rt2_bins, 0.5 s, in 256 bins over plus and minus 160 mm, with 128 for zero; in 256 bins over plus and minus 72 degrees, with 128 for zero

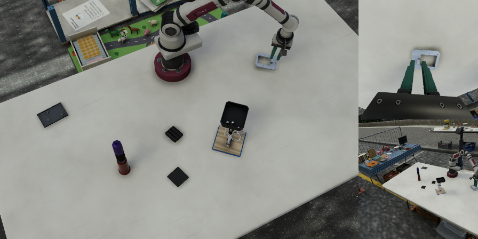R 205 416 73, -11 1 -99, -64 -76 6, 18. Camera 1059 -482 1519, -45 22 -87, 45 90 -1

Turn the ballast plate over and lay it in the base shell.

0 111 142 130 121 124 129 197
